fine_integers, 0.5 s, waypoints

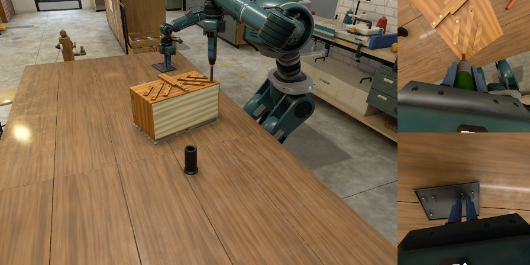R 504 -400 785, 0 0 -100, -54 84 0, 11. L 339 234 1048, 1 0 -100, -34 -94 -1, 31. Base. Camera 506 1301 1373, -9 -84 -53, -99 11 0
50370,-40044,78463,-8883,30120,17,1071,33946,23410,104773,-30895,5363,-105,3105,0,0,0

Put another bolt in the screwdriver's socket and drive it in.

50370,-40044,77863,-8886,30133,18,1071,33961,23417,104035,-30937,5400,-7,149,2,31,1
